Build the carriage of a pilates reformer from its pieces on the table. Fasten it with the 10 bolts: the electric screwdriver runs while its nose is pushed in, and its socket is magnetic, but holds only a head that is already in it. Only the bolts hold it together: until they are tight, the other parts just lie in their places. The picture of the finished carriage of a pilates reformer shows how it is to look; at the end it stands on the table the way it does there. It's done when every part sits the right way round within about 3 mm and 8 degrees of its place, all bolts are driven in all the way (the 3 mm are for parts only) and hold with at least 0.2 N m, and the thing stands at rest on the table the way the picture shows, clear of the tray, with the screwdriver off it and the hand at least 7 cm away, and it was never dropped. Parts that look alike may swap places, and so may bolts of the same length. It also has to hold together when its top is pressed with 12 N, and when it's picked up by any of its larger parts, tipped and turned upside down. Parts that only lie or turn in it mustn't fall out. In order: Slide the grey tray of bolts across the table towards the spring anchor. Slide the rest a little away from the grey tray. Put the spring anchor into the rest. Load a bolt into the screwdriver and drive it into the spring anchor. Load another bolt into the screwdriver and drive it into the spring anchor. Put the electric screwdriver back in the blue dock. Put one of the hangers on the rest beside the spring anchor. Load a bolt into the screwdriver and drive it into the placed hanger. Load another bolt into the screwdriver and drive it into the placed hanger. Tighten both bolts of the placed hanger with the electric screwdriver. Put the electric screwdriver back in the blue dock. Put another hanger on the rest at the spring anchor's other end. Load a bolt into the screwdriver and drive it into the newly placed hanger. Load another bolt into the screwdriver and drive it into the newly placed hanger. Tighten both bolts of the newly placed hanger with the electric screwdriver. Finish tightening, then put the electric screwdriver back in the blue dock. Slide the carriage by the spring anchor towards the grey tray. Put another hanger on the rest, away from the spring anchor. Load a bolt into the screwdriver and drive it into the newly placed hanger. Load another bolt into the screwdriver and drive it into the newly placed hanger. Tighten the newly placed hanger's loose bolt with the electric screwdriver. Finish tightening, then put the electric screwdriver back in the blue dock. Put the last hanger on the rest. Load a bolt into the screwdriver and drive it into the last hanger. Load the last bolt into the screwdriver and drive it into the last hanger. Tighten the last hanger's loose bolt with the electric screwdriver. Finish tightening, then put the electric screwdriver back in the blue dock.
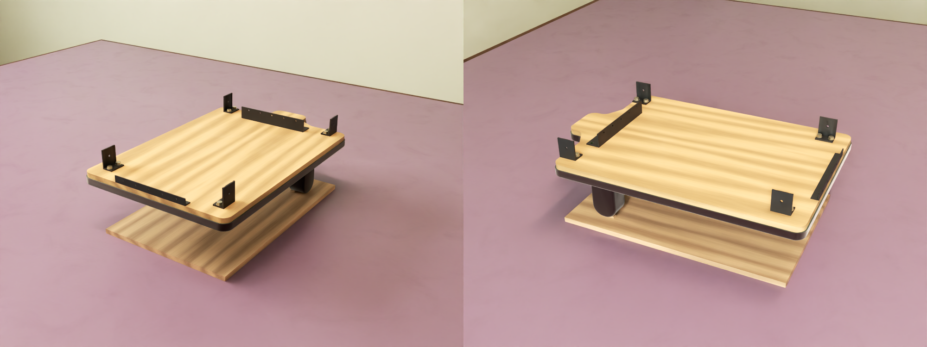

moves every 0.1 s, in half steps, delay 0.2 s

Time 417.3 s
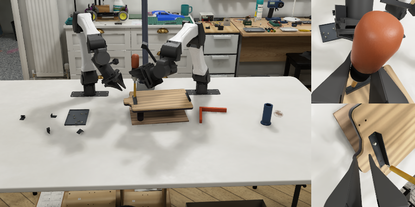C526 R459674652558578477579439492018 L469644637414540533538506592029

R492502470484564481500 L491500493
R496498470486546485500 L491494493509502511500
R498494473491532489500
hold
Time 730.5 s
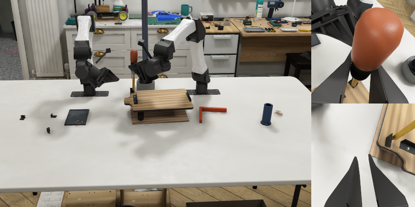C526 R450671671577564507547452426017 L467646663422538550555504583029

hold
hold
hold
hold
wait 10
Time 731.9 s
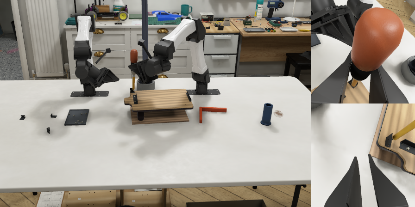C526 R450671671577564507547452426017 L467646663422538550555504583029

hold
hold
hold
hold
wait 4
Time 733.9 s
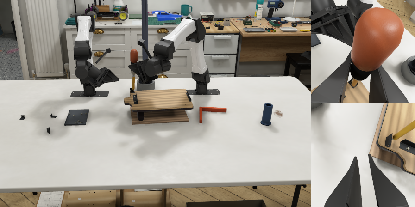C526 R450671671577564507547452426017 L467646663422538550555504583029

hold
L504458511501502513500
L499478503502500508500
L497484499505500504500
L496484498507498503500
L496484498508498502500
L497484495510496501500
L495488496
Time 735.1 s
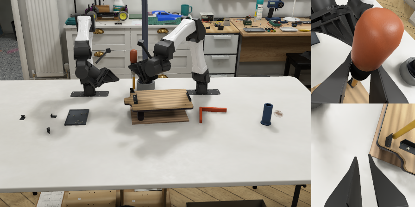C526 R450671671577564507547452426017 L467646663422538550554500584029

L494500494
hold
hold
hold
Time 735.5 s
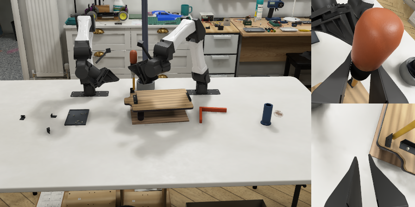C526 R450671671577564507547452426017 L467648662423538550554499584029

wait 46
L496486498506500506500
L497478499506502510500
L498474501507502512500
L498472501
L498472501508502514500
L498470501
L498472501
L497476499
L497480499510502513500
L496482498
L496484498511502510500
L496486498
L496486498511502510500
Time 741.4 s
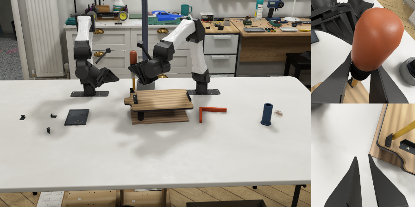C526 R450671671577564507547452426017 L467648662422538550554499584029

hold
hold
hold
hold
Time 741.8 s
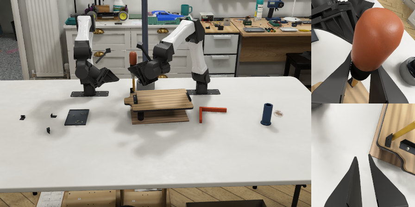C526 R450671671577564507547452426017 L467648662423538551554497584029

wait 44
L497478499
L500474500507502512500
L500472500
hold
hold
hold
hold
L497474499508502514500
L497476499
L497478499
L496480498
hold
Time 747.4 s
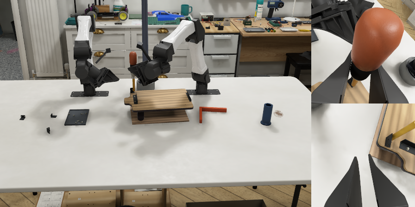C526 R450671671577564507546452426017 L467648662423538551554497584029

L496480498509502511500
hold
hold
hold
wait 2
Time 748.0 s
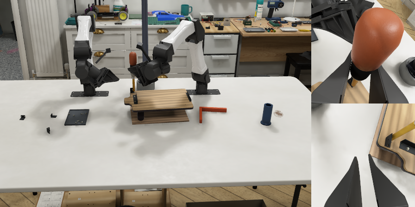C526 R450671671577564507546452426017 L466649662423538551554497584029

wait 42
L497478499507502512500
L497478499504502511500
L498480501503502512500
hold
L498480501500504512500
L499480503
L499480503499504514500
L498480501
hold
L497482499
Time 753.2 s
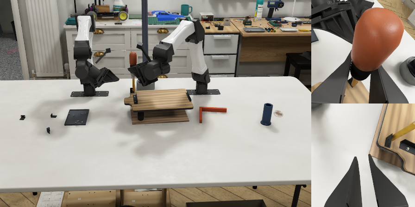C526 R450671671577564507546452426017 L466649662423538551555498584029

hold
L497482499503502510500
hold
hold
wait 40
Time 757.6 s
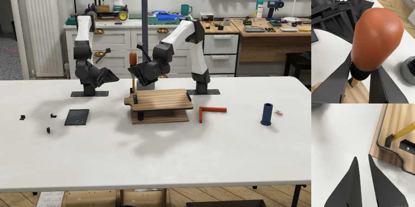C526 R450671671577564507546452426017 L466649662423538551555498584029

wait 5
R501496495500500500500
R503496486510504506500
R505494474525510511500 L496484498505502509500
R506490452539518514500 L496486498
R510488434553526519500 L495488496507502508500
R514494417565532524500
R516502409575538528500 L495490496
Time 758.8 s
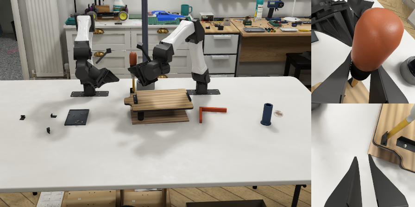C526 R451669666575565511544463418017 L466649662423538551555498584029

R517512404579542532500 L496490498504500507500
R518520408579544535500 L495490496
R516526416575542537500 L495492496
R513528432567538535500 L496486498
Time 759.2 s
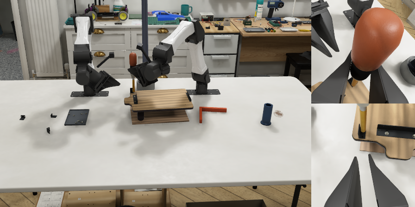C526 R454669653572567519534490406017 L466650662423538551555498584029

R509528448555530530500 L498474501503502510500
R505522469542522524500 L498468501502502511500
R502516485
hold
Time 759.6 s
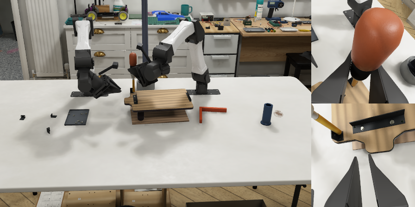C526 R456672642567570526518519403017 L466650662423538551555498584029

L498468501
hold
hold
hold
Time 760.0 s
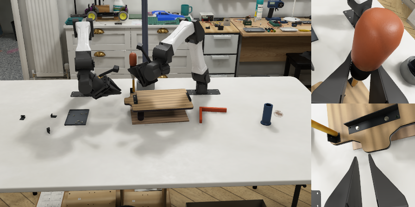C526 R456673641565570528513527405017 L466650662423538551555497584029

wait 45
L498476501
L496496498502500503500
L497516495502500496500
L499536494503500489500
L500554493501500483500
L502572492500500477500
L504584491500500472500
L505590492500500469500
L507590491499500468500
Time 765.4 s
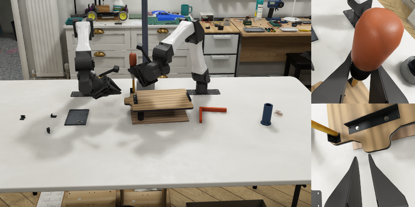C526 R456673641565570529512527405017 L466651662423538552555497584029

L508588493
L507588491
hold
hold
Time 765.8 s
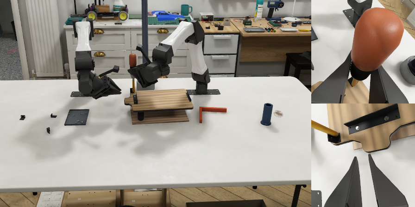C526 R456673641565570529512527405017 L466652662424539552555496584029

L506586494
L506586494500500469500
hold
L505588492
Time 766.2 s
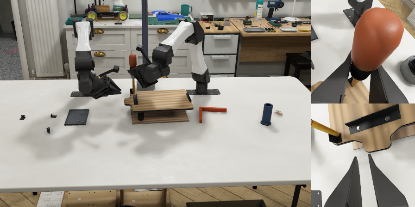C526 R456673641565570529512527405017 L466652661424539552555496583029

hold
hold
L506586494
hold
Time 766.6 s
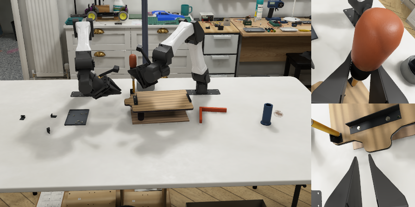C526 R456673641565570529512527405017 L466652661424539552555496583029

hold
L504584495
L504584495
hold
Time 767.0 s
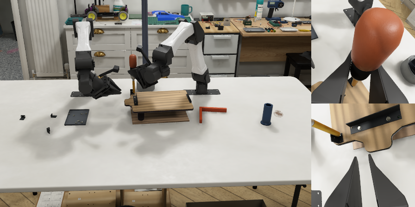C526 R456673641565570529512527405017 L466653661424539552555496583029

L504584495500500469500
L504568495501500474500
L502530499498500485500
L499492503496500498500
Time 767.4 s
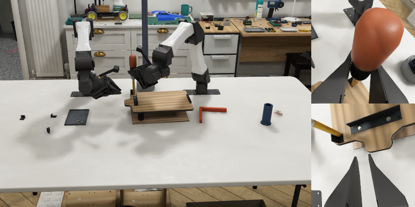C526 R456673641565570529512527405017 L466653661424539552555495583029

L500462507495500508500
L502444511495500515500
L503438512495502515500
L504440511496502516500
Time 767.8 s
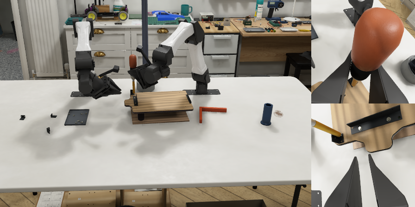C526 R456673641565570529512527405017 L466652661424538552555496584029

L504442511
hold
hold
L502446511
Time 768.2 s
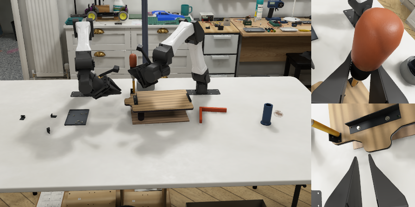C526 R456673641565570529512527405017 L466650661423537552555496584029

hold
hold
hold
hold
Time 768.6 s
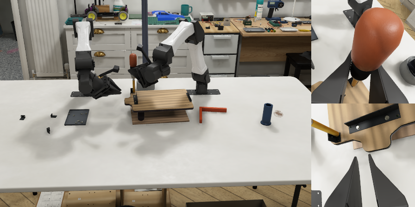C526 R456673641565570529512527405017 L466650661423537552555496584029

hold
hold
hold
hold
hold
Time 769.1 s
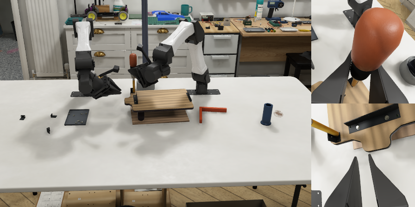C526 R456673641565570529512527405017 L466650661423537552555496584029

hold
hold
hold
hold
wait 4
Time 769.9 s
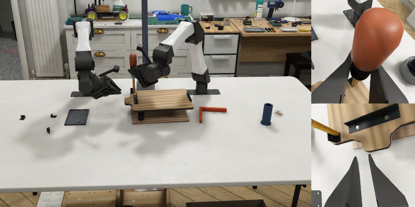C526 R456673641565570529512527405017 L466650661423537552555496584029

hold
hold
hold
hold
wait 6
